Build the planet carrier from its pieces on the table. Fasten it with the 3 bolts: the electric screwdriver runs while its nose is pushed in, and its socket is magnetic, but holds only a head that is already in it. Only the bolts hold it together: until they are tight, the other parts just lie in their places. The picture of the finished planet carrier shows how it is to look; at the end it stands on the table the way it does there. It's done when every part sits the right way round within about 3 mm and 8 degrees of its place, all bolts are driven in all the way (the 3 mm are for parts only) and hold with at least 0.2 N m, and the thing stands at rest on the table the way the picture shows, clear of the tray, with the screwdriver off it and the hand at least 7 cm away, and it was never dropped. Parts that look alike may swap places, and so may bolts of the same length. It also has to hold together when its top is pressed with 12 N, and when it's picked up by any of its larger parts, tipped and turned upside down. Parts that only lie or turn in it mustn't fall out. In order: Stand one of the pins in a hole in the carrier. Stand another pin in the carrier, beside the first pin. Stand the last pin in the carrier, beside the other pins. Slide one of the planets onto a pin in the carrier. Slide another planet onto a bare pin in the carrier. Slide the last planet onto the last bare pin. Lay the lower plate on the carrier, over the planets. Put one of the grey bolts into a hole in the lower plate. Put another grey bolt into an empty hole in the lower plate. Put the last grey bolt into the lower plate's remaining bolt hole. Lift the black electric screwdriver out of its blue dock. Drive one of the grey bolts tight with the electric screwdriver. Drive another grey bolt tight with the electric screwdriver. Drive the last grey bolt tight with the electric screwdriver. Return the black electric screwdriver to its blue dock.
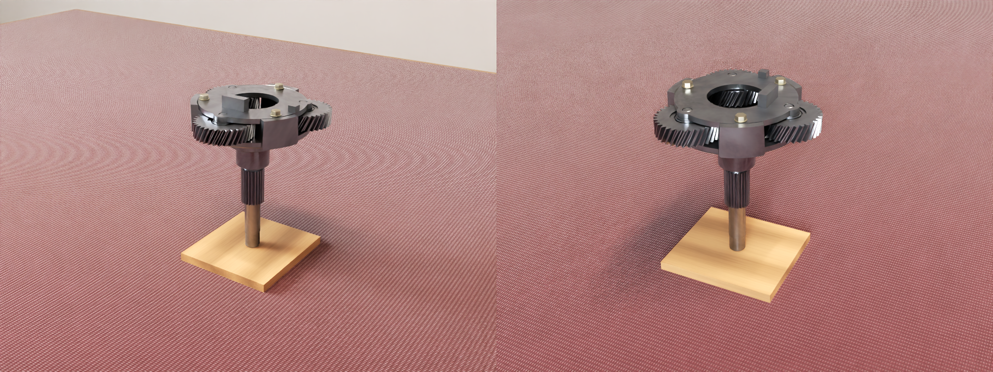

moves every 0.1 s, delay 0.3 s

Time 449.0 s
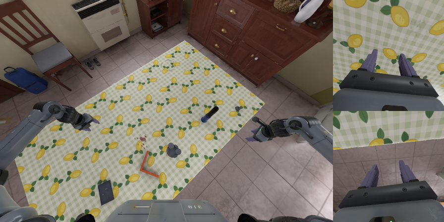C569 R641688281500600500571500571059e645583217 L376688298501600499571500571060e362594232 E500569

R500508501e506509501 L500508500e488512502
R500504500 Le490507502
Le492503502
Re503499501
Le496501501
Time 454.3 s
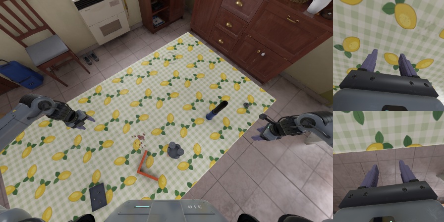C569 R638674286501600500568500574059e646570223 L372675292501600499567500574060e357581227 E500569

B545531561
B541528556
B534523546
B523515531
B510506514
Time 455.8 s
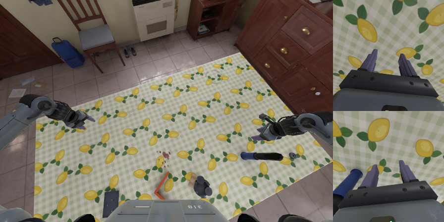C569 R639681279501600500570500571059e645577215 L374681295501600499570500571060e357587230 E500569

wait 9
R502500499
R507500496500501500500
R516501491500504500500
R526501486500506500500
R534502482500507500500
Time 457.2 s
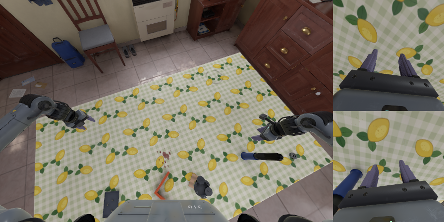C569 R640681278500600500571500571059e645576214 L374681295501600499570500571060e357587229 E500569

R539502480500508500500
R541502477500508500500
R542501477501508500500
R543502477500509500500
R542502478500509500500
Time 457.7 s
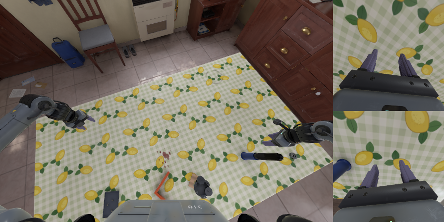C569 R657682270500600500579500561059e646571210 L374681295501600499570500571060e357587229 E500569

R542503477500508500500
R542503477500508500500
R540503479500508500500
R535502482500508500500
R527501486500506500500
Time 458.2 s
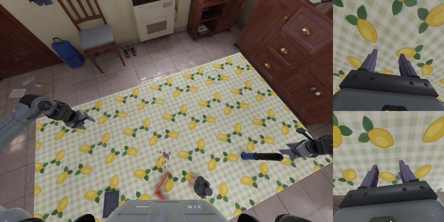C569 R683684255500600500589500546059e646569208 L374681295501600499570500571060e357587229 E500569

R518501490500504499500
R510501494
hold
hold
R500500501500500500500
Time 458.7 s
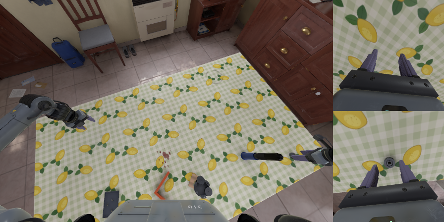C569 R696684249500600500593500537059e646573210 L374681295501600499570500571060e357587229 E500569

hold
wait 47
R500500500500500500492
R500502500
R500505500
R500509499
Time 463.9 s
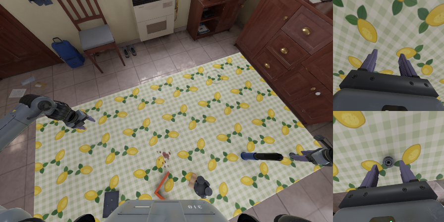C569 R696685249500600500593500537059e646573210 L374681295501600499570500571060e357587229 E500569

R500513499
R500514500
R500513500
R501509500
R500506500
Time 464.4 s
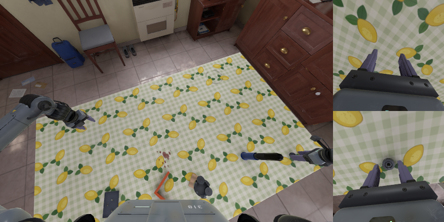C569 R696689248500600500593500537051e645576211 L374681295501600499570500571060e357587229 E500569

hold
hold
hold
hold
hold
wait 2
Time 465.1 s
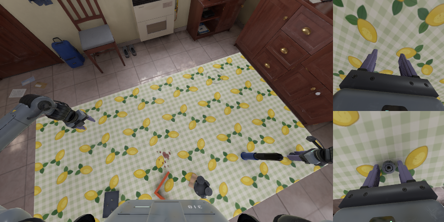C569 R696693248500600500593500537051e645579213 L374681295501600499570500571060e357587229 E500569

hold
hold
hold
hold
hold
hold
hold
hold
hold
hold
hold
hold
hold
hold
hold
hold
hold
hold
hold
R500500500500500500460
R500500500500500500460
R500500500500500500460
hold
R500500500500500500462
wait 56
R500497500
R500493500
R501486500
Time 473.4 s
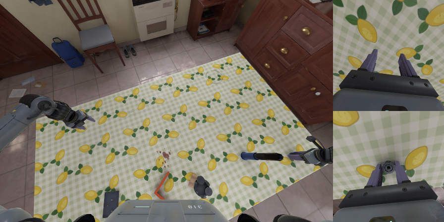C569 R696693248500600500593500537037e645579213 L374681295501600499570500571060e357587229 E500569

R500481500
R500478500
R500480499
R500486500
R500491500
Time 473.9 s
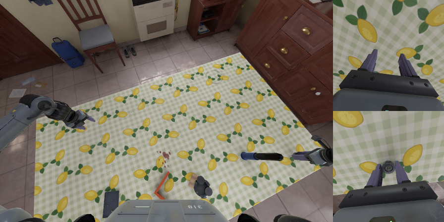C569 R696686248500600500593500537037e646575211 L374681295501600499570500571060e357587229 E500569

hold
R500499500
hold
hold
hold
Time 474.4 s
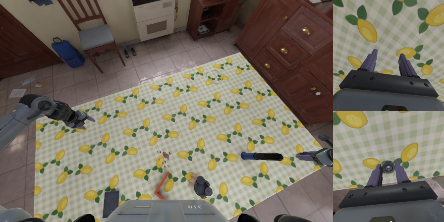C569 R696680248500600500593500537037e646570209 L374681295501600499570500571060e357587229 E500569

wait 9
R500499500
R500497500 L500497500
R500492500 L500492500e500492500
R500487500 L500487500e500486501
R501483500 L500484501e500482501
R500479500 L500480500e500479500
R500474500e500476500 L500475500e500475500
R500472500e500473500 L501472500e501472500
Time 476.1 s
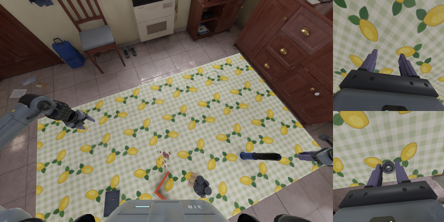C569 R696673245500600500593500536037e645563206 L374674296501600499571500570060e357580230 E500569

R500469500e500470501 L501469500e501469500
R500466500e500467501 L500466500e501466500
R500465501e501465501 L499465500e502464500
R500464500e501464501 L500464500e503464500
R499464500e501464501 L500464500e504464500
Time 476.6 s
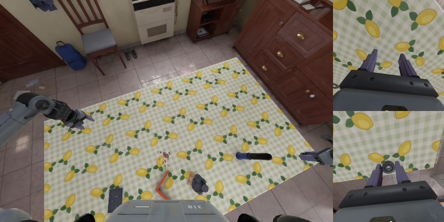C569 R699668245500600500593500537037e648556205 L377669292501600499570500571060e360574227 E500569

R500464500e502465501 L500465500e504464500
R500466500e503467501 L500466500e505465500
R500468500e504468501 L500468500e505467499
R500470500e504470501 L500471500e505470499
R500473500e505473501 L500474500e506474499
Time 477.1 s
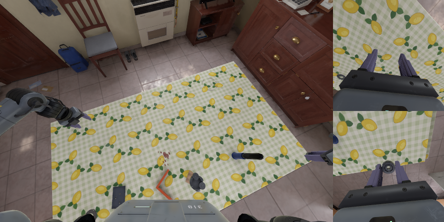C569 R696660249500600500593500537037e645549209 L374661296501600499570500571060e356566230 E500569

R500478499e506477501 L500477500e506477499
R500482499e506481501 L500482499e506481499
R500486500e506486501 L500487499e506486499
R500491500e505491501 L500491500e506491499
R500496500 Le505496499
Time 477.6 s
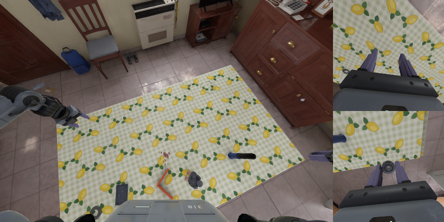C569 R694663251500600500592500538037e643552210 L372664294501600499569500572060e355570229 E500569

L500499500e505499499
Re503502500
Le503500499
hold
hold
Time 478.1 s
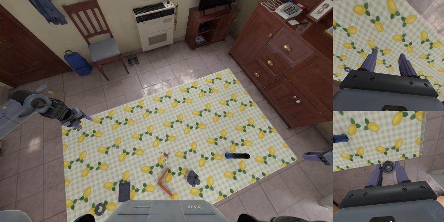C568 R696667246500600500593500537037e645556207 L374668295501600499570500571060e356573230 E500569

hold
hold
hold
B495497496
B484492489
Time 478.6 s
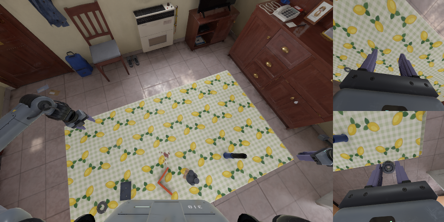C569 R697672245500600500593500536037e646561207 L375673296501600499571500570060e358579231 E500569

B471485481
B460479474
B452476469
B448475467
B449475467
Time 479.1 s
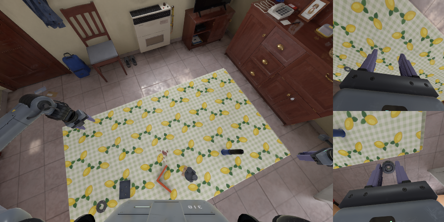C569 R700675240500600500593500535037e651564197 L379676293501600499571500570060e363582226 E500569

B453476469
B461480474
B471485480
B483492488
B493496495
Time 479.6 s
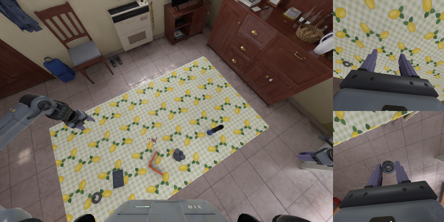C568 R696674240500600500594500535037e646564199 L375676294501600499572500570060e358582228 E500569

B492493494
B482485486
B469477478
B459471472
B454467468
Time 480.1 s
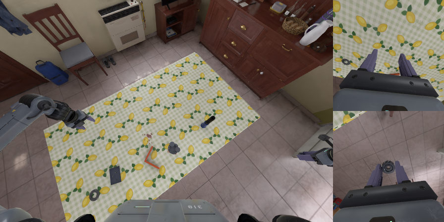C569 R700674243500600500593500536037e651563201 L378674293501600500571500571060e363580227 E500569

B453465466
B455466468
B461470472
B469476477
B480484484
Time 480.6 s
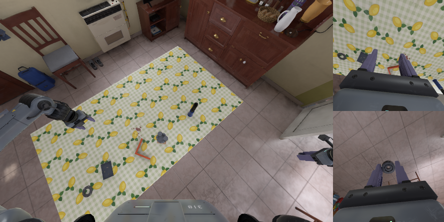C569 R700674244500600500593500535037e649563205 L379675297501600499571500570060e361581231 E500569

B491493493
hold
hold
hold
hold
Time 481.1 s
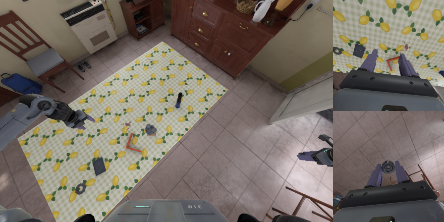C569 R697673249500600500593500537037e646562210 L375674296501600499570500571060e358580230 E500569

hold
hold
hold
hold
hold
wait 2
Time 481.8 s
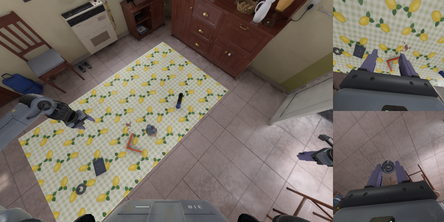C568 R697673249500600500593500537037e647562210 L375674296501600499570500571060e358580230 E500569

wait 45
R499500500 L501500500500500500496
R493501501500500502500 L507501498500499498500
R484502502500501504500 L515502496500497495500
R472503503500502508500 L527503493499495492506
R461505503500502511500 L537505491499493489500
R453506504499502513500 L546507490499491486500
R448506505499502514500 L549507488498490485500
R446506506499503515500 L550506488498491484500
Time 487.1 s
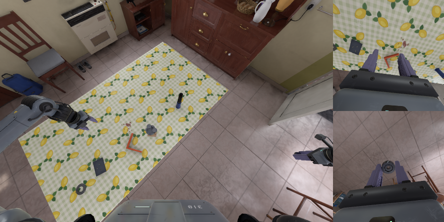C568 R688674250491600500593508535037e647560209 L384675294510600499566494575056e358581229 E500569

R446505506499503515500 L550505487497491484500
R446505506499503515500 L550505487496491484500
R447505506499503515500 L550505489496491484500
R447505505499502515500 L550505489496491485500
R447505505499502515500 L550505488496491485500
